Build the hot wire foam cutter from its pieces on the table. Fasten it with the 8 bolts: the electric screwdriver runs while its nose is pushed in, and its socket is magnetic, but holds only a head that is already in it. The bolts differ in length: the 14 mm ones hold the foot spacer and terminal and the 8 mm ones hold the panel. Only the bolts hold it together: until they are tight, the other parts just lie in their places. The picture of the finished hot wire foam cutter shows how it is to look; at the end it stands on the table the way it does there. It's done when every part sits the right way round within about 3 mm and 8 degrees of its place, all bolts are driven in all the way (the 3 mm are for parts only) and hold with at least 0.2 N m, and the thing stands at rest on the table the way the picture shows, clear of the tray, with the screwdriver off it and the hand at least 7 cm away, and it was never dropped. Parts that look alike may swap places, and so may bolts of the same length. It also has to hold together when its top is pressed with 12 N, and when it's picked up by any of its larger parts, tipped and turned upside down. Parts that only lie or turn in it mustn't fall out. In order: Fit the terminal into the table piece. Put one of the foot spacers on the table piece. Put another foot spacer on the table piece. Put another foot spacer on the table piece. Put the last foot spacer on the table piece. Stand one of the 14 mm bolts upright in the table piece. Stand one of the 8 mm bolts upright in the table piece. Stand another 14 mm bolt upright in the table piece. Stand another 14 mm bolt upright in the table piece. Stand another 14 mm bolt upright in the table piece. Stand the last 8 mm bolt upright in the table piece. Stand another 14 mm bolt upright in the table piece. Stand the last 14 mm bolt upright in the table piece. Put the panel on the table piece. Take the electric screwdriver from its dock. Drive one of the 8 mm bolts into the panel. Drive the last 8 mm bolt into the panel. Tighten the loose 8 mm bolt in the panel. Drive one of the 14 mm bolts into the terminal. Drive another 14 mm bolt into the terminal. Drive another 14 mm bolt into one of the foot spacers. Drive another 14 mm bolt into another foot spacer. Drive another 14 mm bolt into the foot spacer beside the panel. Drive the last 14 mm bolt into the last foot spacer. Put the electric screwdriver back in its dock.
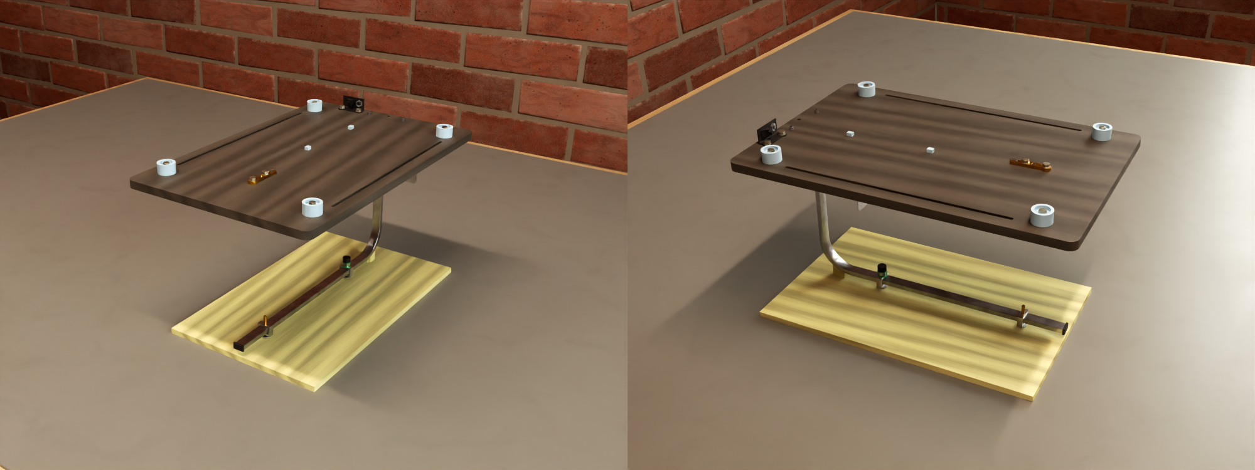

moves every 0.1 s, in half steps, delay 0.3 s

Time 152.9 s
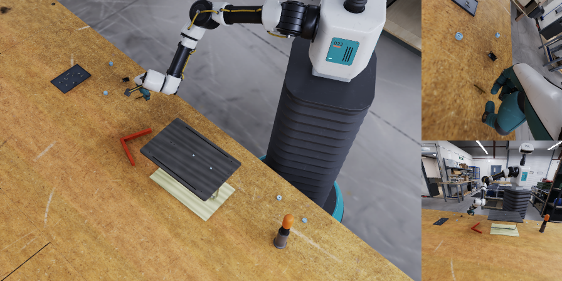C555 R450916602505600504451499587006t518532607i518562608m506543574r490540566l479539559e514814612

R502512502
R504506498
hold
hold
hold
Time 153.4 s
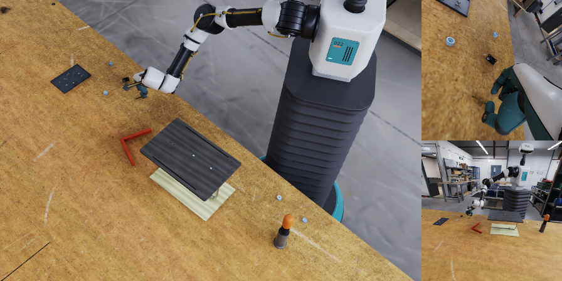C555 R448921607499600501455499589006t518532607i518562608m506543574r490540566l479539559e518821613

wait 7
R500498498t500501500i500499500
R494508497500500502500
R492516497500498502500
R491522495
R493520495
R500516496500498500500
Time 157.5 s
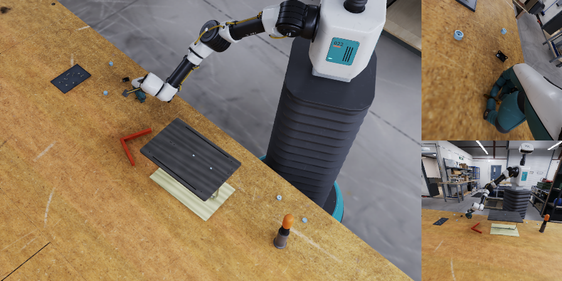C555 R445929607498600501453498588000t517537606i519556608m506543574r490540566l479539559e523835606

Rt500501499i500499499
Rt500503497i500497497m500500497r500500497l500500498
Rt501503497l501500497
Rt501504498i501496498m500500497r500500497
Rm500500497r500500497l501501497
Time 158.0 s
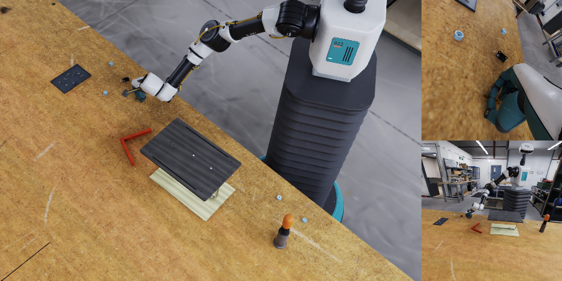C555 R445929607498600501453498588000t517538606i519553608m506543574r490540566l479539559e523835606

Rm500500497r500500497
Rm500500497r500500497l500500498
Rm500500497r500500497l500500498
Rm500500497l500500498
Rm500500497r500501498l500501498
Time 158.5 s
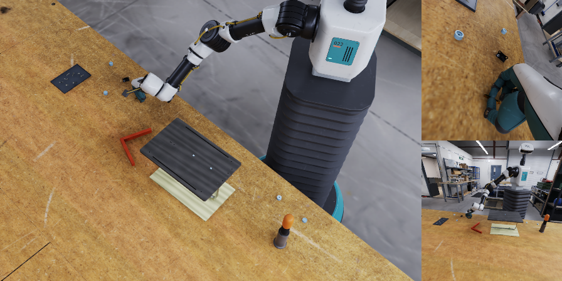C555 R445929607498600501453498588000t518539606i520552607m506543569r490540561l479540555e523835606

Rm500500497
Rm500501498r499501499l500501499
Rm500501498r499501499l500501499
Rm500501499
Rr500501499
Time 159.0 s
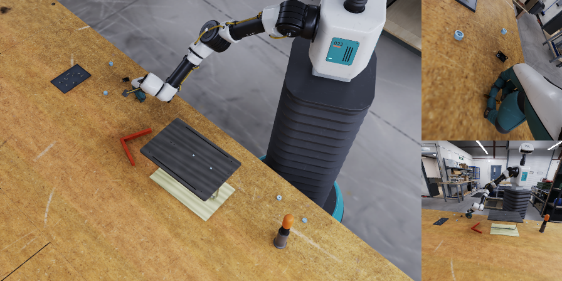C555 R445929607498600501453498588000t518539606i520552607m506544564r490541557l479541552e523835606

Rr500502499
Rt501504498
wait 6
R504490502502500498500i500497499
R507478505502502496500
R510470515505504487500
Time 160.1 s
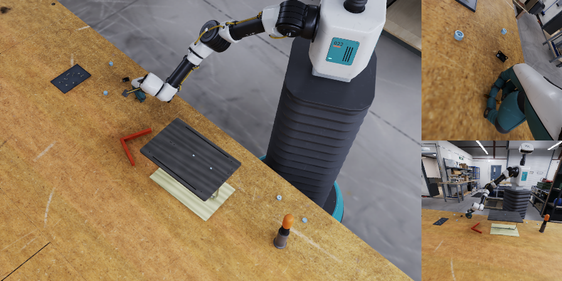C555 R445929607498600501453498588000t518539606i520552607m506545563r490543556l478542551e523835606

R517470524506506477500m500500501
R520472520505504467500r500500501
R519472504500500464500
R514470480496494464500
R510468461490486467500l500500501
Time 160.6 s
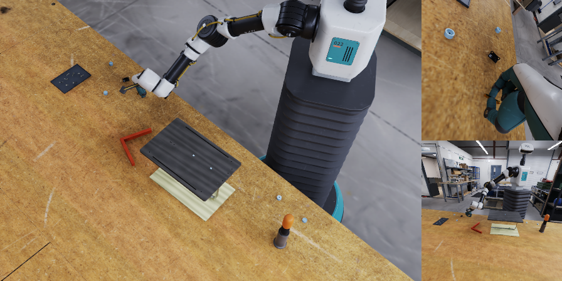C555 R448925611510599504455501589000t518539606i519552608m506545563r490543556l478542551e521831608

R504466445487480469500
R501462436485476473500
R501460430486474477500
R498458428486472479500t500503499
R498458428484470482500
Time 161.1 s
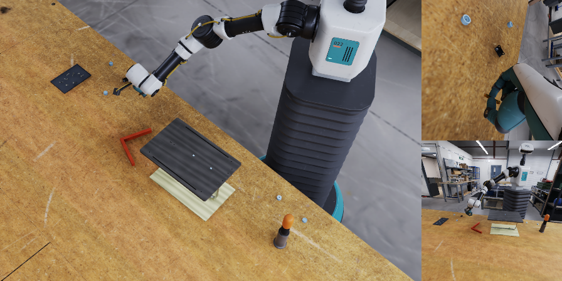C555 R450918603537593500449520584000t518539606i519552608m506545564r490543557l478542552e516827602

R498460428484468484500
R498460428484468486500m500500501
R499458430485468488500i501496498
R499454434483466490500
R501452436485466490500
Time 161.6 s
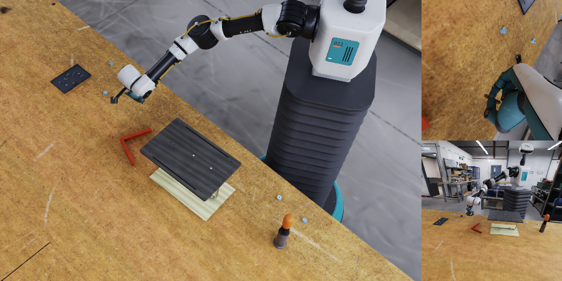C555 R449909585552585501434540564000t518539606i519552608m506545564r490543557l478542552e512822597

R501452438485466492500
R503454437485466492500
R504452441485466494500
R504454445485466494500
R504454447485464494500t501504498
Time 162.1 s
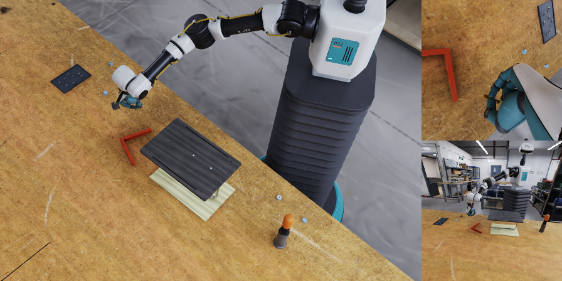C555 R448899569559581506423553537000t518539606i520552608m506545565r490543557l478542552e509818593

R504454447487464495500
R507454449487464495500
R507454453488464497500
R508454457488464497500
R508456459488464499500
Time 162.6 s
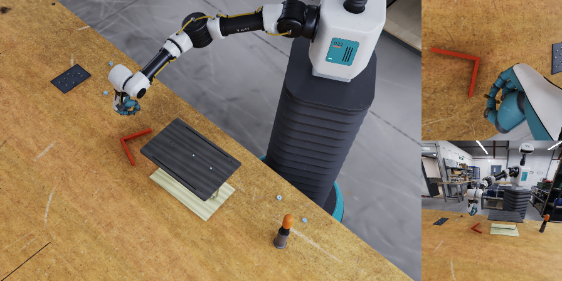C555 R448888555559579515420559505000t518539606i520552608m506545565r490543557l478542552e507814591

R510458461488464497500
R510460463488462499500
R510460463488464499500
R510462465490464499500
R510464465490464499500
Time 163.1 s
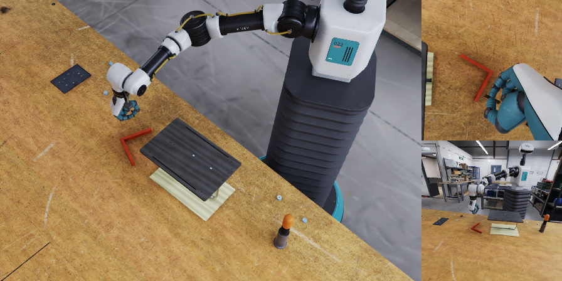C555 R449878544554580525424560474000t518539606i520552608m506545565r490543557l478542552e505810589

R511464467490462501500
R511464469488462501500
R513466470488464501500
R513470472488464501500
R513472472490464501500
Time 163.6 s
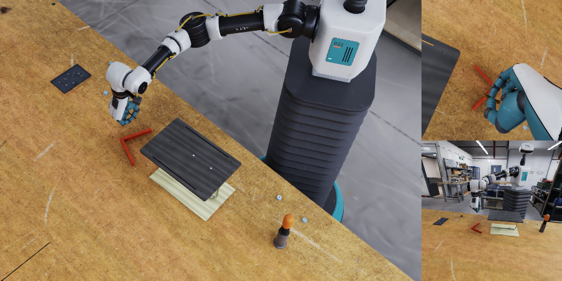C555 R450870536544583534438556445000t518539606i520552608m506545565r490543557l478542552e504809586

R513476472490462501500
R513480474490462501500
R514482476490464501500
R516482476488464501500
R516486478488464501500
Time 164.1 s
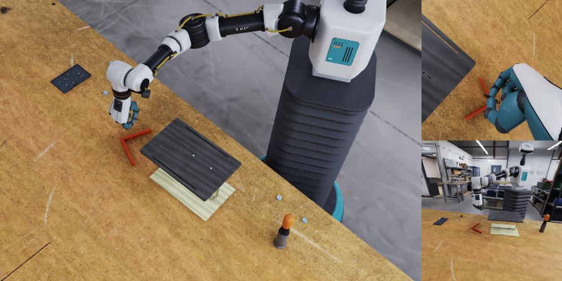C555 R451864528531587539459549423000t518539606i520552608m506545565r490543557l478542552e504809584

R516488478488464501500
R516494476488464499500
R518496476488464499500
R520498476488464499500
R522502476488464499500
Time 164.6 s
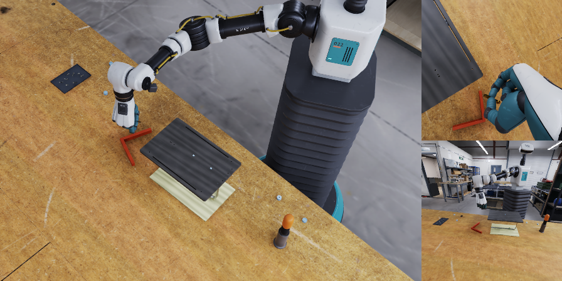C555 R453861522518591538485540410000t518539606i520552608m506545565r490543557l478542552e504810582

R522508476488464499500
R524512475486464499500
R526514475486464499500
R527516473486464497500
R529518471485464496500
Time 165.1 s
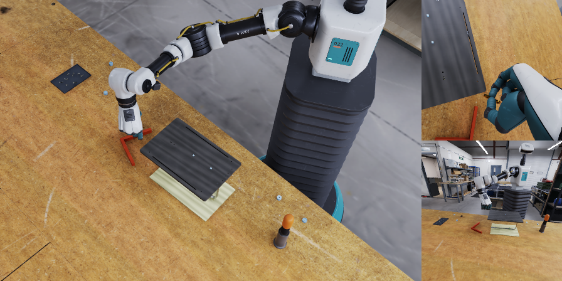C555 R457863515507595532515530406000t518539606i520552608m506545565r490543557l478542552e505814578

R531522471483466496500
R533524470483466496500
R535526470481466496500
R541526466481466496500t501503499
R543528465481466496500
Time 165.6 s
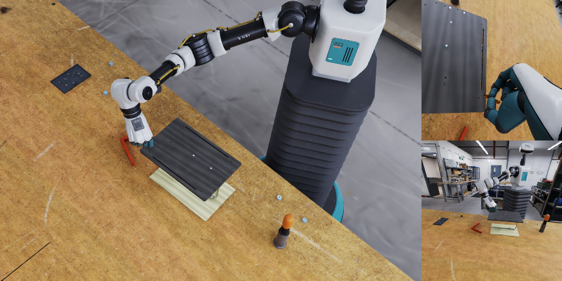C555 R463869507501598520544518412000t518539606i520552608m506545565r490543557l478542552e507819573

R541528468481468496500
R537526472483474496500t501504498
R532522479486480497500
R525518485490484497500
R517516492494490499500
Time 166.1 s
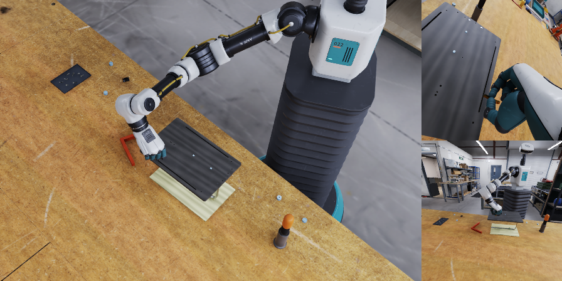C555 R472876498501600504568503427000t518538606i520552608m506545565r490543557l478542552e511825566

R512514495496494500500
R508510499498498500500
hold
hold
hold
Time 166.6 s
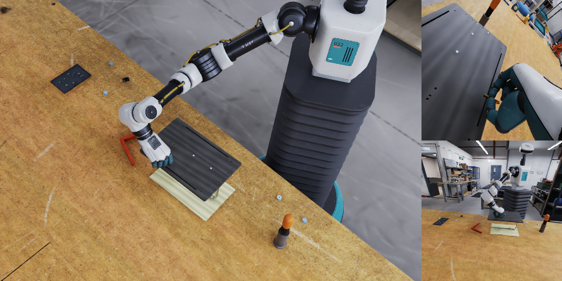C555 R477882494502600498575497434000t518538606i520552608m506545565r490543557l478542552e513828563

R502496502
hold
hold
hold
hold
R504496502
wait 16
Ri500497498
hold
hold
hold
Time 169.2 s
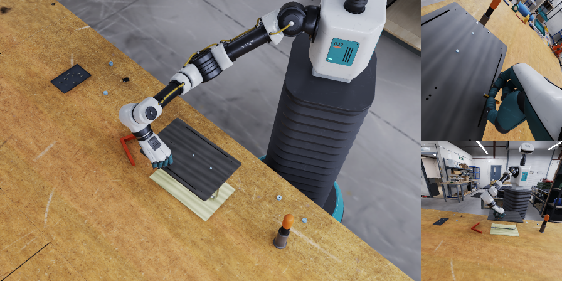C555 R477882494502600497575497434000t518538606i520552608m506545565r490543557l478542552e514828562

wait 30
R504496502
R510496503500504500500
R517496506500508500500
R519496508500510500500
R517498506500508500500
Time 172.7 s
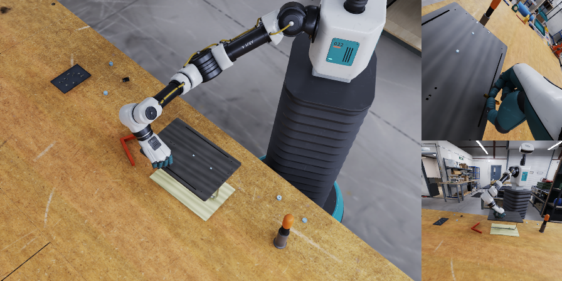C555 R477882494502600497575497434000t518538606i519552608m506545565r490543557l478542552e514828563

R510502503500506500500
R506506499
R504506500
R502504500
R502500502
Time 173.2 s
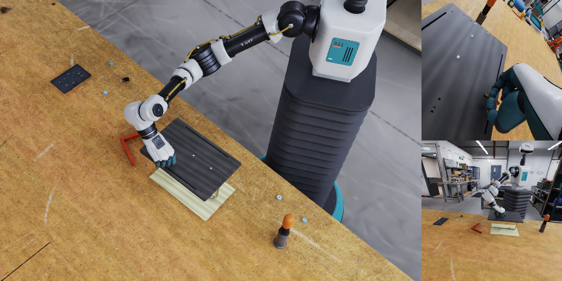C555 R480883495502600498571497429000t518538606i519552608m506545565r490543557l478542552e513829570

hold
hold
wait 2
Rt500504498
hold
R504498502
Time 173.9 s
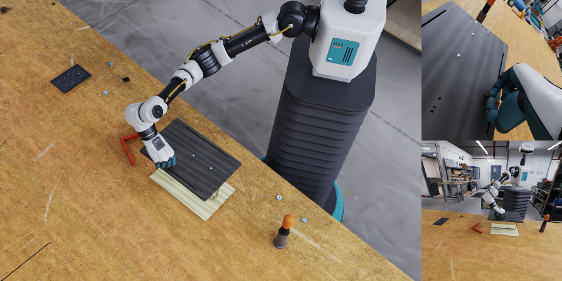C555 R480884495502600498571497429000t518538606i519552608m506545565r490543557l478542552e513830569

R504500502
hold
R502500500
hold
R504500502
